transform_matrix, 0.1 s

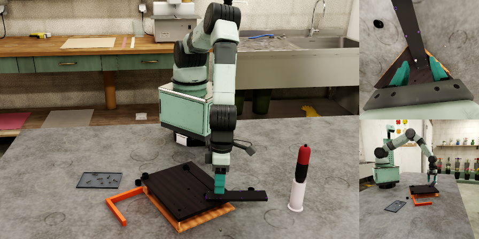R 369 371 101, -1 0 -100, 83 56 -1, 53. Camera 1141 840 712, -71 -58 -40, -63 78 0
matrix: -0.555 0.832 -0.006 0.369 0.832 0.555 -0.002 0.371 0.002 -0.006 -1.000 0.101; gripper: 0.053

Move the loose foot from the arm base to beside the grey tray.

matrix: -0.623 0.782 -0.006 0.361 0.782 0.623 -0.002 0.338 0.002 -0.006 -1.000 0.108; gripper: 0.042
